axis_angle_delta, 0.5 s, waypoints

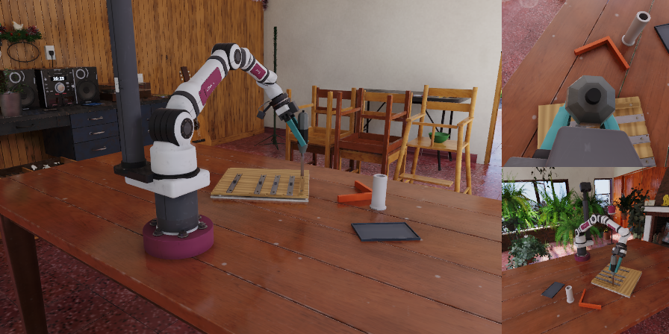R 565 -6 157, 19 -50 -84, -94 -35 0, 34. Camera -596 -710 457, 75 60 -28, 63 -78 -1

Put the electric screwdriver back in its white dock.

position: -0.2 -1.5 2.0; rotation: -0.05 -0.04 -1.00 0.2; gripper: 2.0
